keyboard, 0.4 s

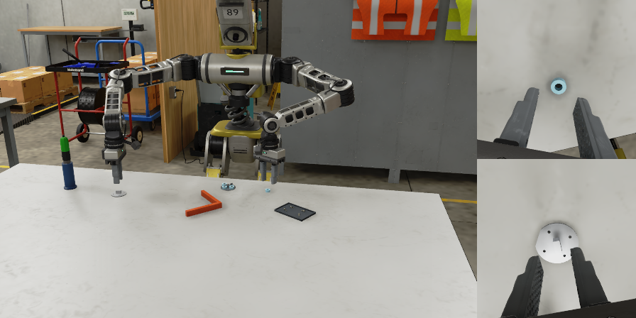R -441 635 1614, 0 100 0, -3 0 -100, 30. L 105 647 1627, 0 100 -1, -74 1 67, 37. Base. Camera 697, 0 33 94, 100 1 0

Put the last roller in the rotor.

L> f25 w1 x7
